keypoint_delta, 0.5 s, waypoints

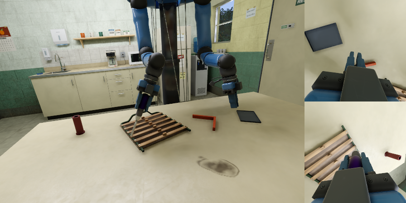R -70 248 629, -39 90 -20, -89 -42 -15, 37. L 401 299 695, 18 96 -19, -72 0 -69, 11. Base. Camera 412, -3 33 94, 100 8 0

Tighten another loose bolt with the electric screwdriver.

R478478478508499502523514504 L500500501500500499500500499 B500500500
